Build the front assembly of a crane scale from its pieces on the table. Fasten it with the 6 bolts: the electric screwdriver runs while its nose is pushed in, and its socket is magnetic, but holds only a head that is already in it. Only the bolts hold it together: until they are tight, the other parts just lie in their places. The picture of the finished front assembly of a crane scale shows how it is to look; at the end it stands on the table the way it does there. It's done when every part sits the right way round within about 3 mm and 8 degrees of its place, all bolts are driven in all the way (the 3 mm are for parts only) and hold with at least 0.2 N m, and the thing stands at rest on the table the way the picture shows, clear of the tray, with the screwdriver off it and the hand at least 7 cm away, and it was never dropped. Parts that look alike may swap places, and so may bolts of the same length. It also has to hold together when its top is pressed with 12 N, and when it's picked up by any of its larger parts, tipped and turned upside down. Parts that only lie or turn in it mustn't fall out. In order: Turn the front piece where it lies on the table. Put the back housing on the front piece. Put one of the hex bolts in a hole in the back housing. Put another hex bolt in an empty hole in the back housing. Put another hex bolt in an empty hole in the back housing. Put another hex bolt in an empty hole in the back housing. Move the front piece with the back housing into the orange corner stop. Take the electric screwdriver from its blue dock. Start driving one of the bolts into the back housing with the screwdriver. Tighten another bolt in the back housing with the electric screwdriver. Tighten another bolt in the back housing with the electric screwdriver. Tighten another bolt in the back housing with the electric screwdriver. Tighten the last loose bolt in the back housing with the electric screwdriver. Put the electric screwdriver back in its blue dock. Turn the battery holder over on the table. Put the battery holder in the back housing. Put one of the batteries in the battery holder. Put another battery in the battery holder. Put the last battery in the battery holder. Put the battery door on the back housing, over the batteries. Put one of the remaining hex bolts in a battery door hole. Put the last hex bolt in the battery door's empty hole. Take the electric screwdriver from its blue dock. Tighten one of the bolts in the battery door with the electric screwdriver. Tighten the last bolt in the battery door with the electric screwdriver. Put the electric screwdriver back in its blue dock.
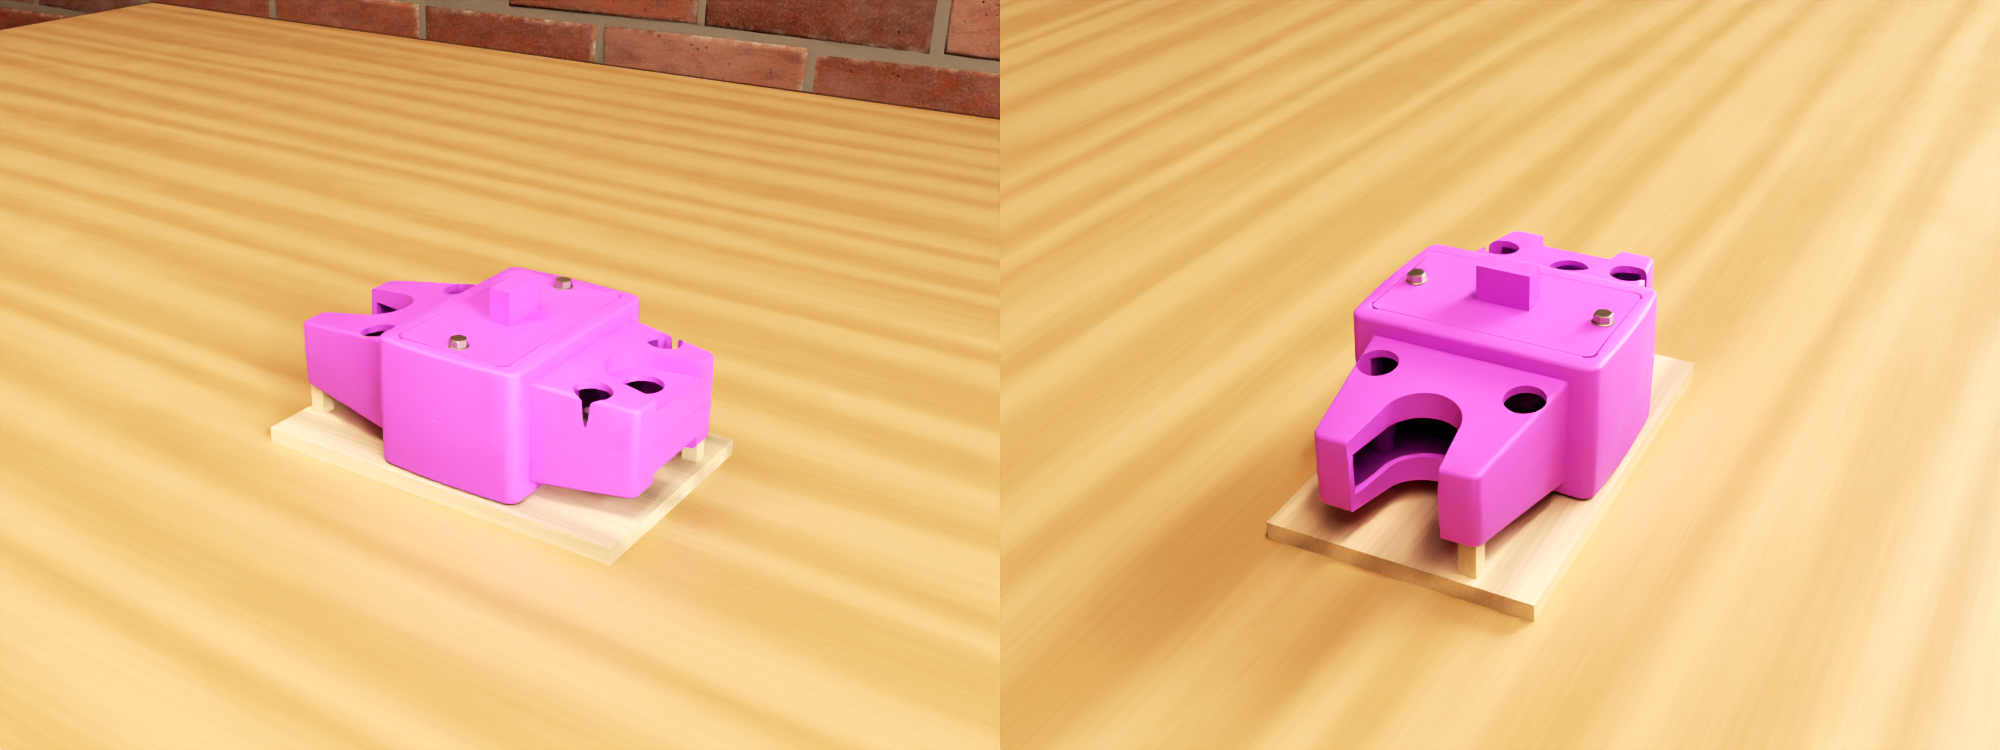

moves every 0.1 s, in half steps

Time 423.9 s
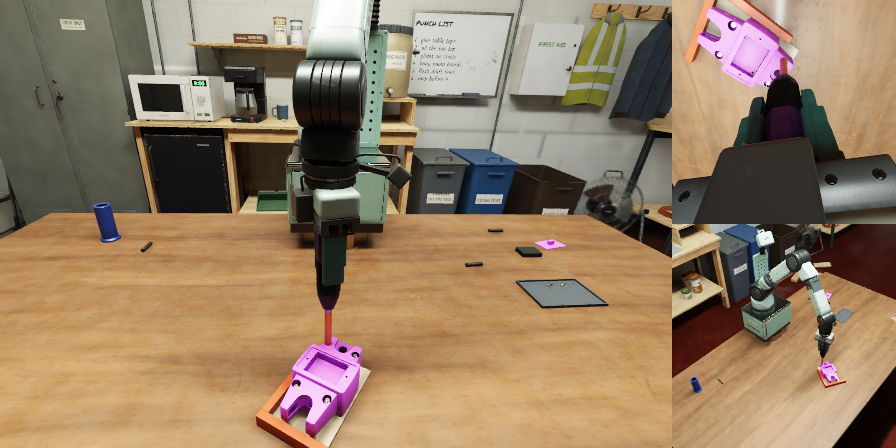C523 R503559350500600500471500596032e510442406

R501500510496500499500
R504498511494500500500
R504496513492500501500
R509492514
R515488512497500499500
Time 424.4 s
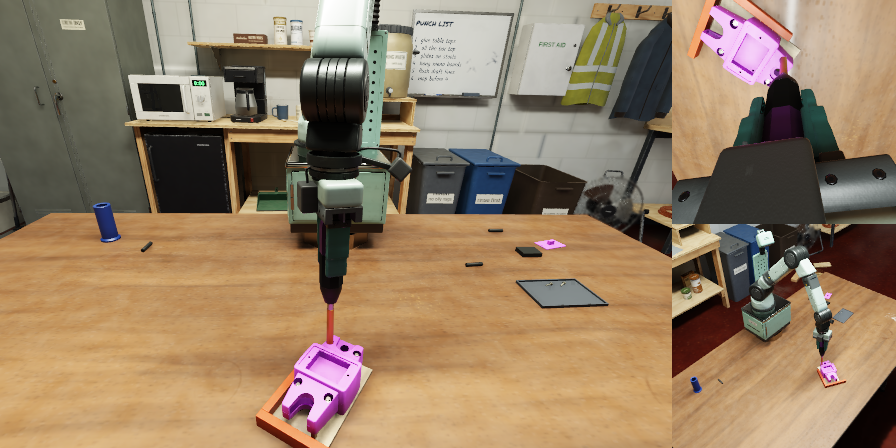C523 R504558353500600494471506595032e511439410

R520484508499490498500
R520486502500474500500
R516490499500460500500
R509492495498452501500
R501494496498448501500
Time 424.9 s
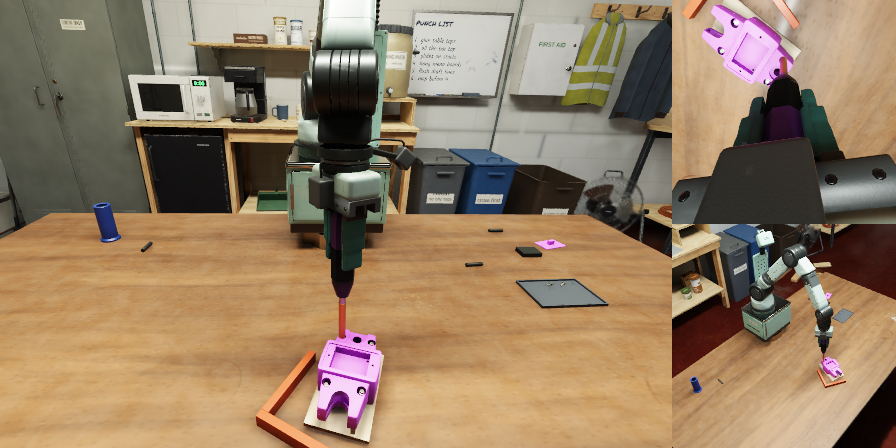C523 R508556353502600494443506582032e509437412

R499496496500442500500
R497496497499440498500
R494496496499436498500
R493496492500436500500
R491498486500436500500
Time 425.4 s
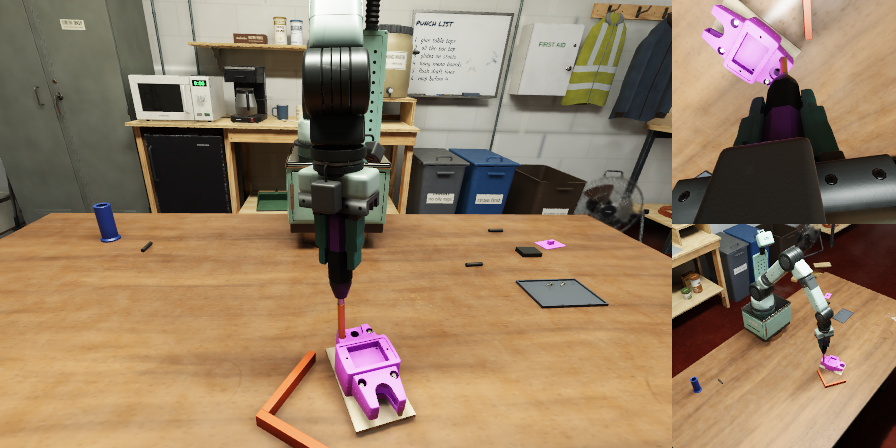C523 R507556352505600497408506538032e502438410

R488498477497438499500
R484498472497438499500
R482496464499440498500
R479498456500444500500
R475498451497452499500
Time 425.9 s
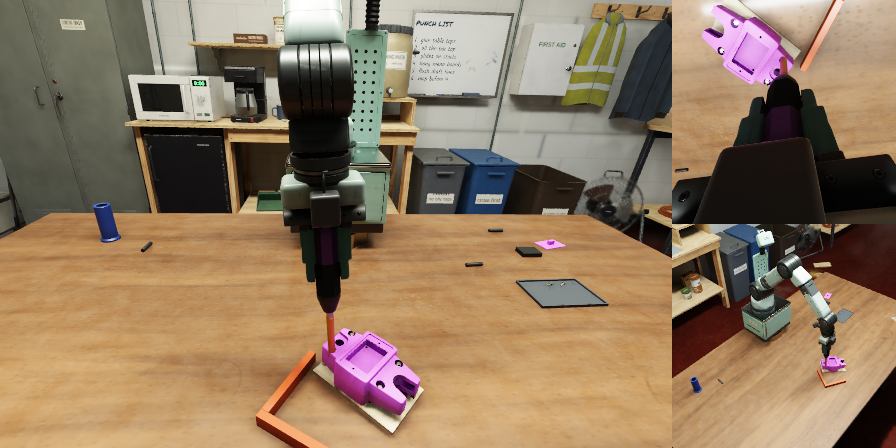C523 R502556343506600499401506485032e493443405

R471498451497458499500
R465496453497472499500
R466496456500486500500
R468498460
R469504464
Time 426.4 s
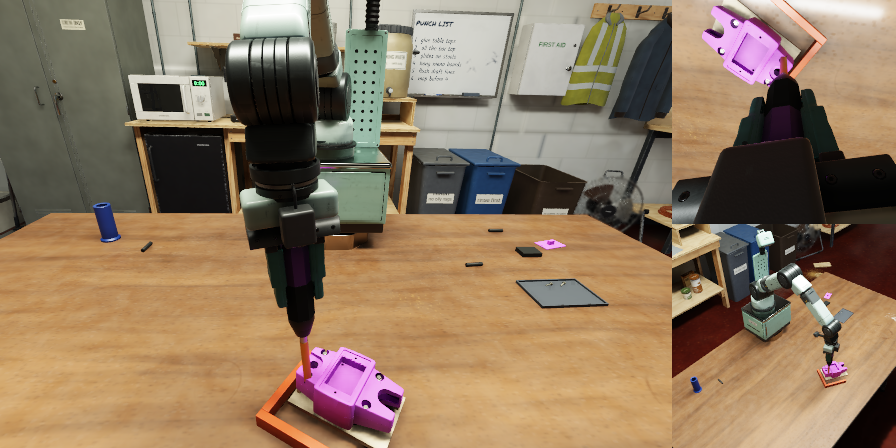C523 R494556331507600500406507467032e487450399

R473506471
R487502485
hold
hold
R500496500
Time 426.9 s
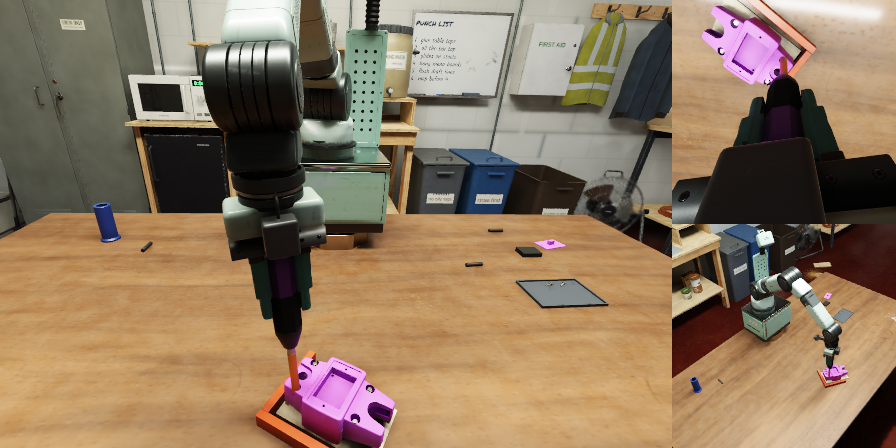C523 R491557328507600500406506468032e485453396

hold
hold
R497498499
R496500499
R496502501
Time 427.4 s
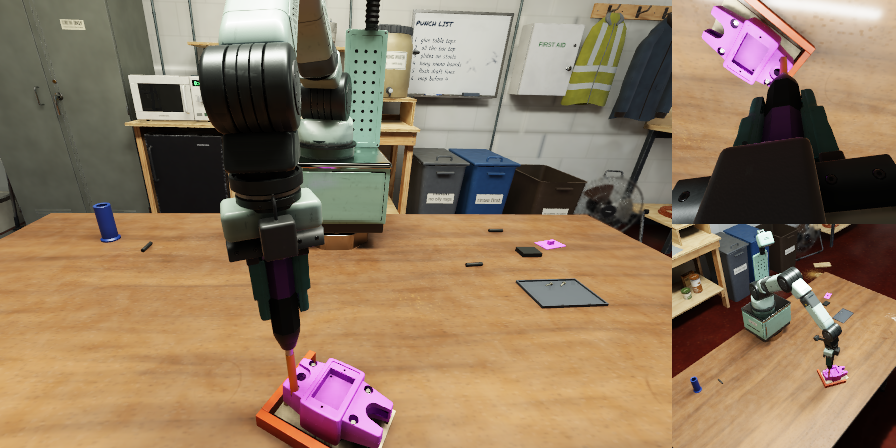C523 R490557328507600500406506468032e485454396

R498504501
R497504499
R497504499
R498504501
R500498500
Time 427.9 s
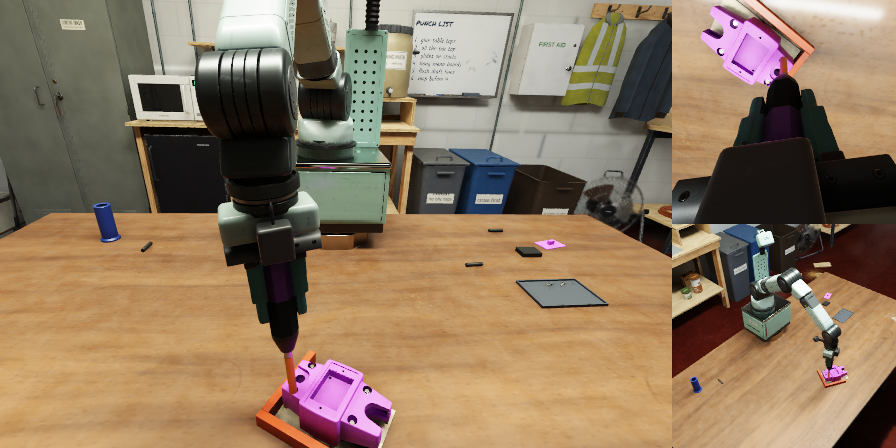C523 R490558328507600500406507468032e484454396

hold
hold
hold
hold
hold
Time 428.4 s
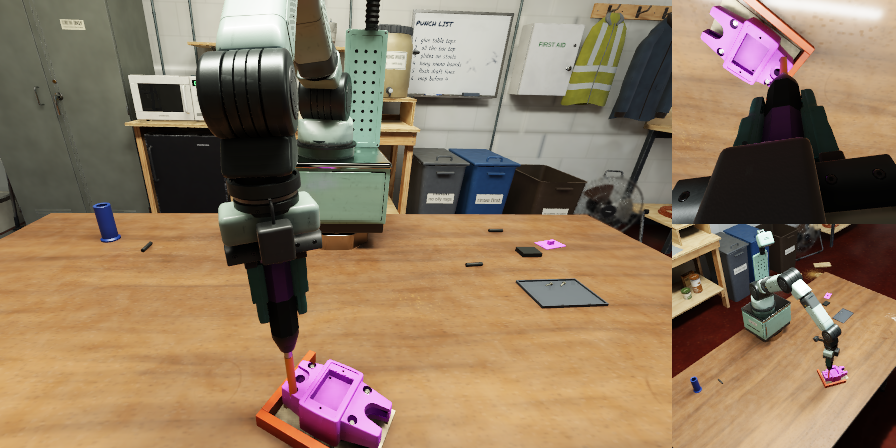C523 R490558328507600500406507468032e484454396

hold
hold
hold
hold
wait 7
R501498496501500502500
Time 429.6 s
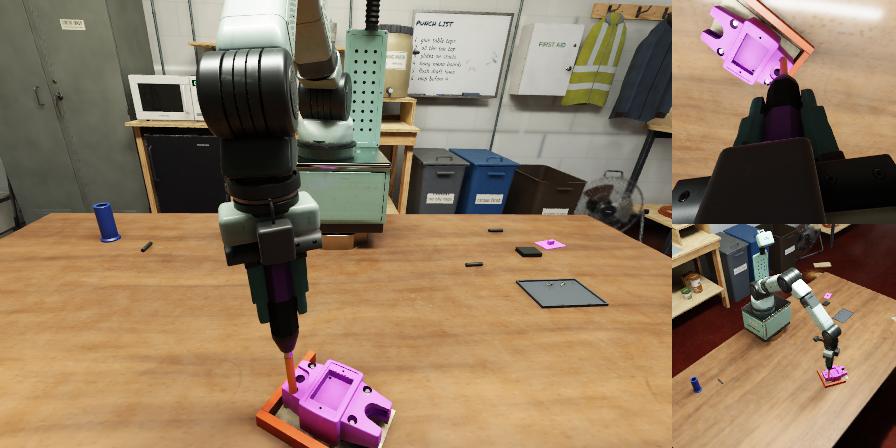C523 R490558328507600500406507468032e484454396

R499498490504500505500
R494498487
R489496491
R485496494499500498500
R488496496
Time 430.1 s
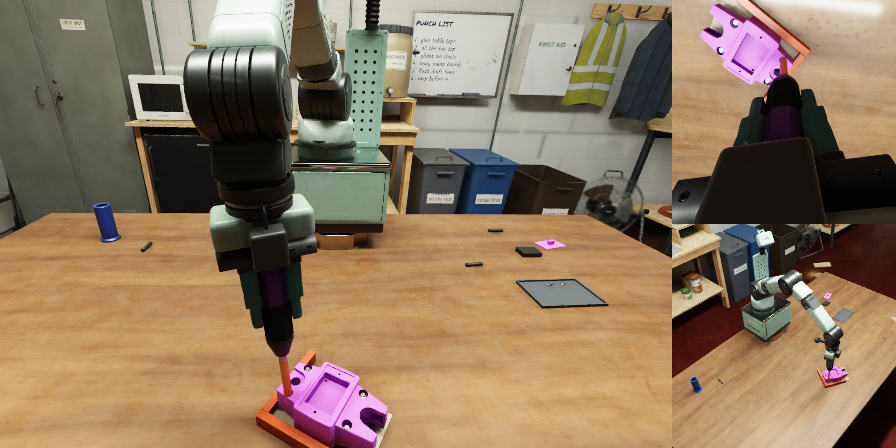C523 R488558326507600503406508468032e484457394

R486496496500500500500
R484494497501500502500
R485492499
R489490497
R493488498
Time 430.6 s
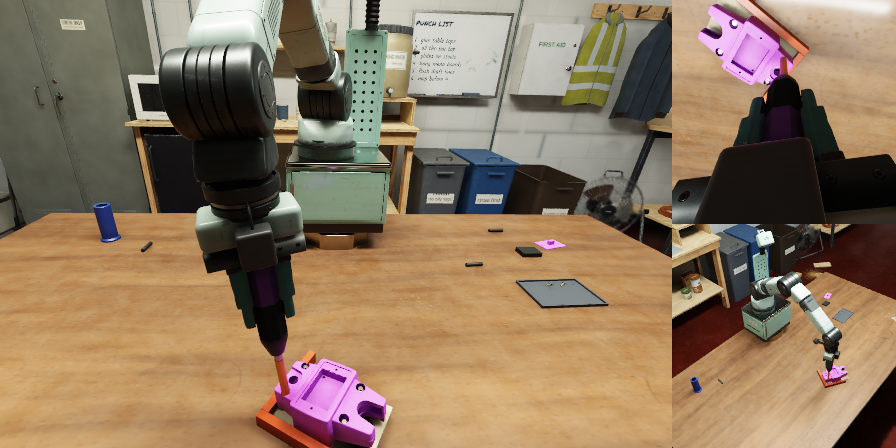C523 R487558326510599504406511468032e482458394

R494488500
R498492501498500507500
R503496501498500507500
R507498502497500509500
R510500505
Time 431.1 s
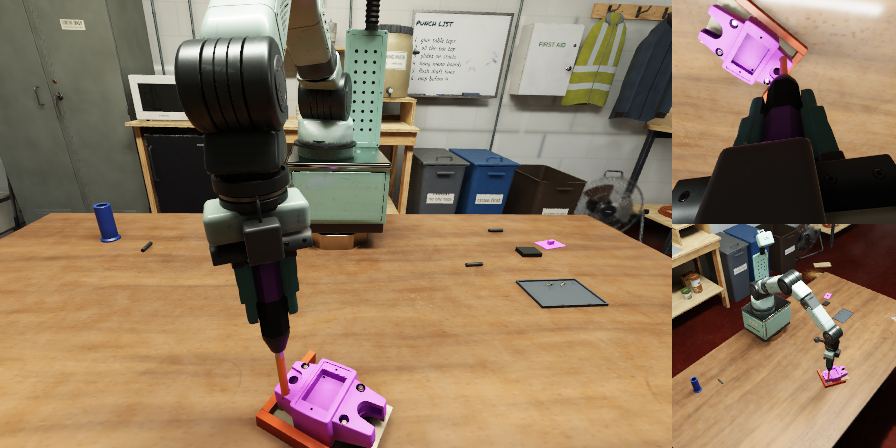C523 R488557326507600502406507468032e484456395

R512500504498500507500
R510500505498500507500
R509498503
R510498505499500504500
R511492503499500504500
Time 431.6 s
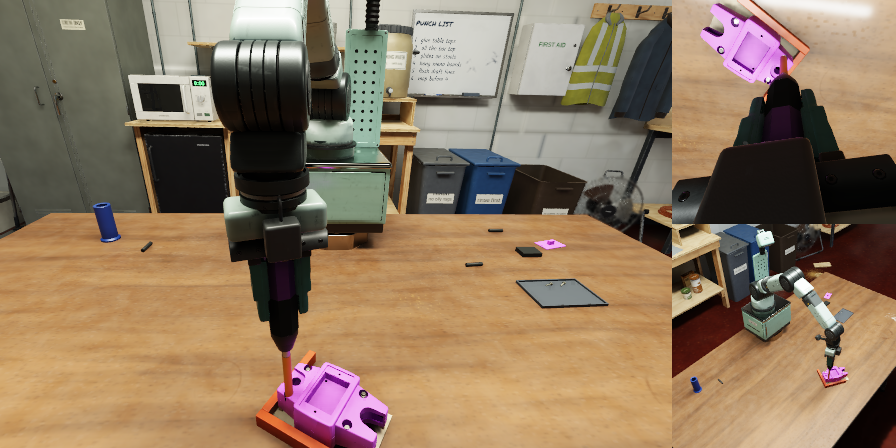C523 R491557327501600500405501468032e487454396

R509484503499500503500
hold
R503492501
hold
hold
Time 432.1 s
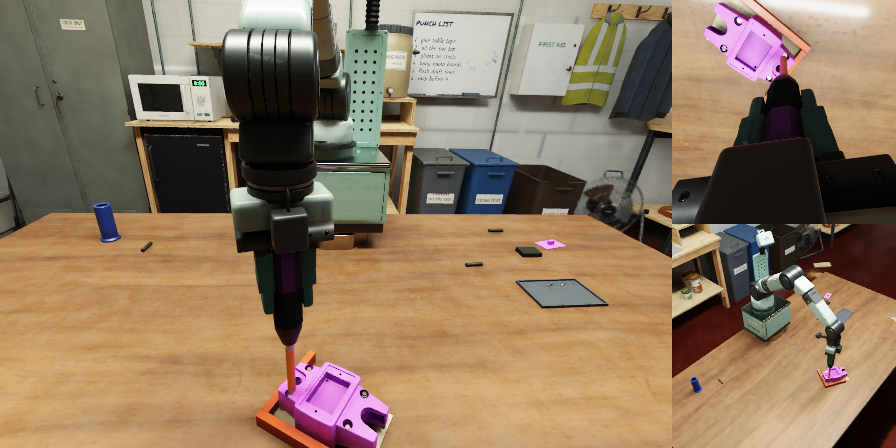C523 R492555328501600500405501468032e489453397

hold
hold
hold
hold
hold
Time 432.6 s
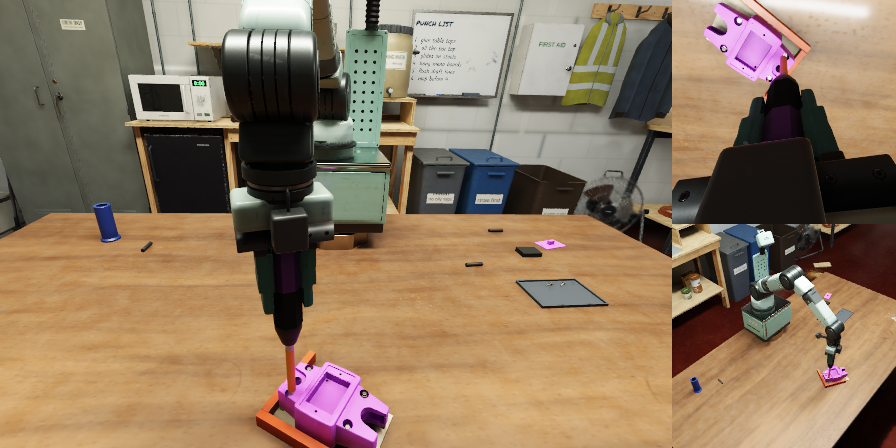C523 R491555328501600500405501468032e489453397

hold
hold
hold
hold
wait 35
R501496502500506500500
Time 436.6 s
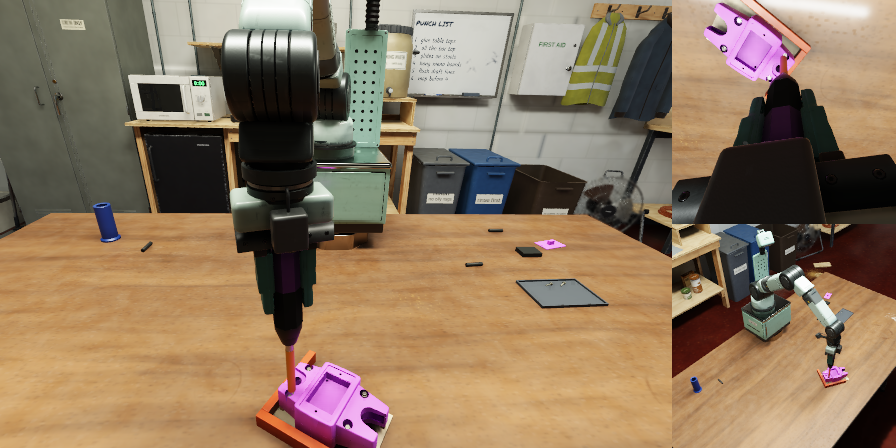C523 R491555328501600500405501468032e489453397

R503488508500526500500
R506484513500546500500
R509486514500560500500
R506492513501566502500
R506496513501568502500
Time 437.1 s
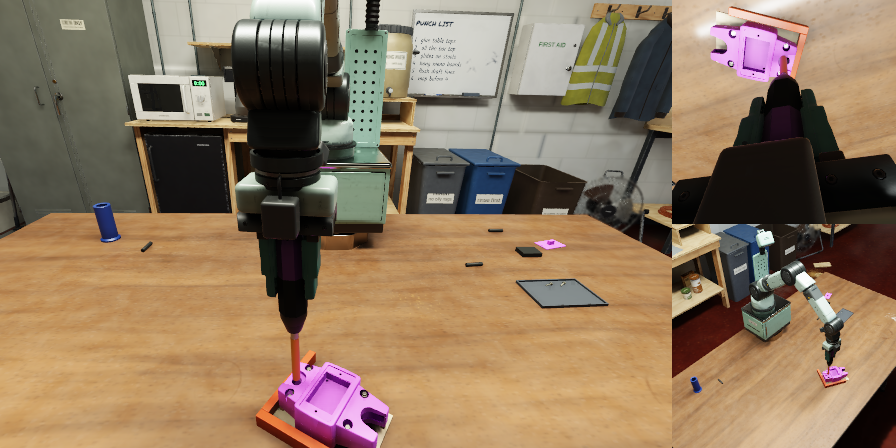C523 R493553330501600500400501508032e493449399

R504498513500568500500
R506498513500570500500
R506498513500568500500
R507498515500568500500
R504498513500568500500
